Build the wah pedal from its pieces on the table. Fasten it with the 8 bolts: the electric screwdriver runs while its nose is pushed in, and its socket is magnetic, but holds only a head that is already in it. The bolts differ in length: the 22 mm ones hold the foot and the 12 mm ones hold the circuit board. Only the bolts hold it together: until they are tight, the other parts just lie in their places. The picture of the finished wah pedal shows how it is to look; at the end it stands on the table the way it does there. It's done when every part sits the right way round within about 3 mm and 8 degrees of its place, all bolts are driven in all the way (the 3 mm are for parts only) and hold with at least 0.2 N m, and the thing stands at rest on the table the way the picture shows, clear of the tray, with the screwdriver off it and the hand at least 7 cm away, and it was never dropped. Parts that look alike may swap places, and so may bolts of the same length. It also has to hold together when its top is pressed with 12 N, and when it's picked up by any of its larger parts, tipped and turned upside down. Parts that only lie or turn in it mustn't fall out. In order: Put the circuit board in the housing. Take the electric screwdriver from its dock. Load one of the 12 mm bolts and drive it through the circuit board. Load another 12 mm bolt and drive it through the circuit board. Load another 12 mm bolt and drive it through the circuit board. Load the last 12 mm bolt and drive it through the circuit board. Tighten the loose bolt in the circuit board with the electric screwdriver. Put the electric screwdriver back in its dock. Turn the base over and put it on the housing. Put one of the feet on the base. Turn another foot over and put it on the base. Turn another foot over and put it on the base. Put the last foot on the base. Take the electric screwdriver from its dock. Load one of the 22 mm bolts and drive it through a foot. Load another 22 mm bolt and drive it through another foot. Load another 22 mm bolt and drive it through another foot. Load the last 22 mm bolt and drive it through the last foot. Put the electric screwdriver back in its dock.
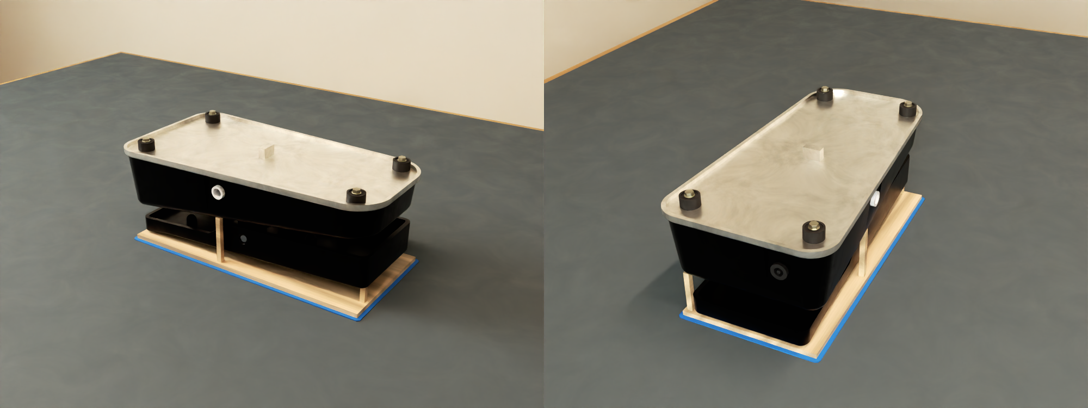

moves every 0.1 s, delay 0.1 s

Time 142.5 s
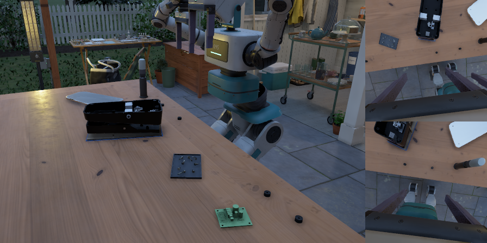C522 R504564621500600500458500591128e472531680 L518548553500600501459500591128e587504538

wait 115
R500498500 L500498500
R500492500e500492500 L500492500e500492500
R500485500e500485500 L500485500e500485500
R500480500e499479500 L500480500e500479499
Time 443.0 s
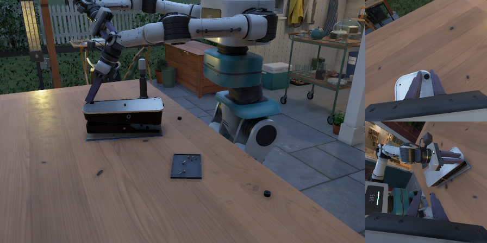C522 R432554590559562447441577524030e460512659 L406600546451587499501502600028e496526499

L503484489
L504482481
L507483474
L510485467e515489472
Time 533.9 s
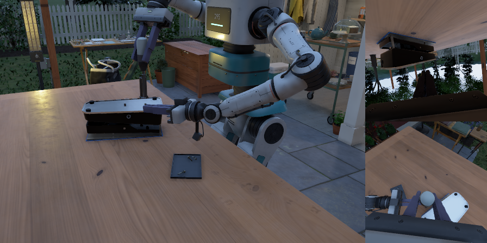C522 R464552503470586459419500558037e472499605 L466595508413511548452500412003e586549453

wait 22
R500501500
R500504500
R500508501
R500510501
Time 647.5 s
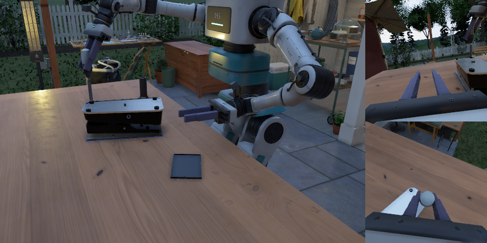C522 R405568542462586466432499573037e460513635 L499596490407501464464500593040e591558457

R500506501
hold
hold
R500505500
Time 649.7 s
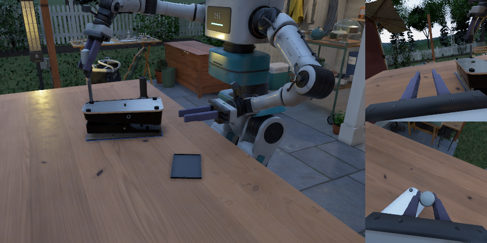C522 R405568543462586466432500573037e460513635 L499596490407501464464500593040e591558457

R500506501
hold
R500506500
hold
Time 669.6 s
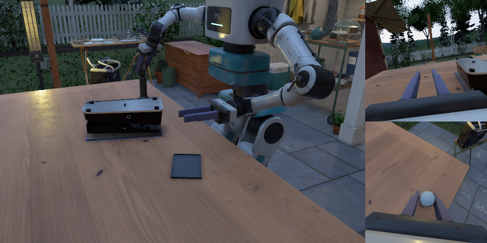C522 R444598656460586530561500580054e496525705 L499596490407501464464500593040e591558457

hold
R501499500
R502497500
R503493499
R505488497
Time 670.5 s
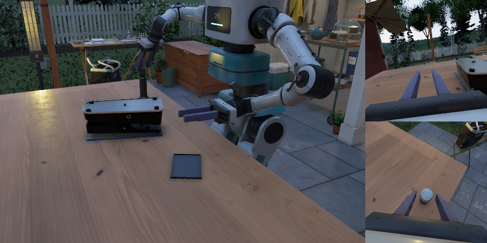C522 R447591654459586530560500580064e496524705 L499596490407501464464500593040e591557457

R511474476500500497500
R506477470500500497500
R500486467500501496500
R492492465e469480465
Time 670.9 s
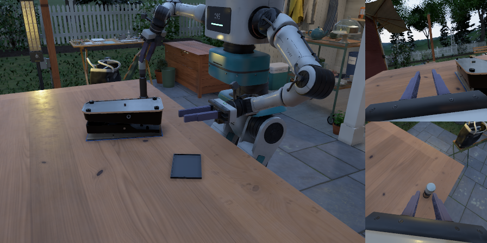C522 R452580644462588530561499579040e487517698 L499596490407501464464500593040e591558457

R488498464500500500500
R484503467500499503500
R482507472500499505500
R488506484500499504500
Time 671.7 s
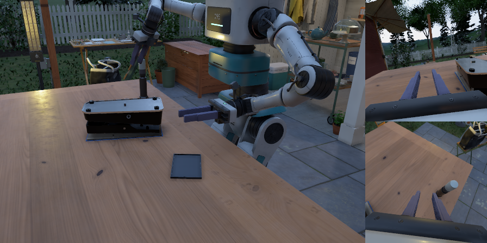C522 R443580625460586531561500579040e472510678 L499596490407501464464500593040e591558457

hold
hold
hold
hold
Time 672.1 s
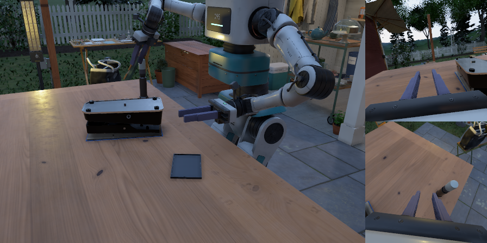C522 R443580625460586531561500580040e472510679 L499596490407501464464500593040e591558457

hold
hold
hold
hold
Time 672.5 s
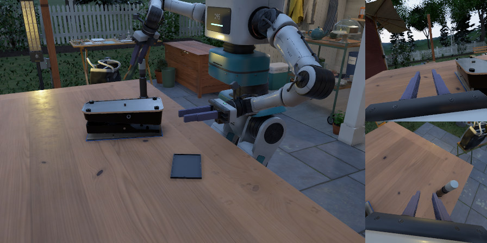C522 R443580625460586531561500580040e472510679 L499596490407501464464500593040e591558457

done
